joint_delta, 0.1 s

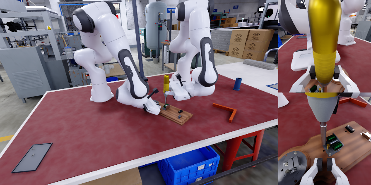R joints 4 32 28 141 114 45 3, 383 -17 36, 0 88 -47, 100 0 0, 9. L joints 30 28 -12 141 96 95 12, 382 42 132, -26 -97 1, -97 26 0, 33. Camera 1099 -320 519, -87 22 -44, 28 96 -6

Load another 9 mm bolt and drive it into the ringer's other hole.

R500500500500500500500501 L500503500499501500497467
